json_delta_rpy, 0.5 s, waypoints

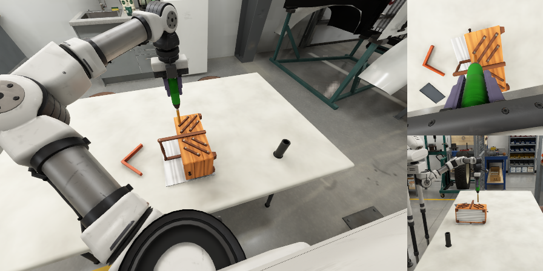R 755 -53 341, 0 0 -100, -2 -100 0, 32. Base. Head -16 49. Camera 245 -21 669, 63 -18 -76, -27 -96 0

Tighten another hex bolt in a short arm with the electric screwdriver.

{"arm": {"position": {"x": 17.0, "y": 13.9, "z": -5.5}, "rotation": {"roll": 0.1, "pitch": 0.1, "yaw": 0.7}, "grip": 0.21}, "base": {"forward": 0.1, "left": 0.1, "turn_left": 0.0}, "head": {"pan": 0.1, "tilt": 0.0}}
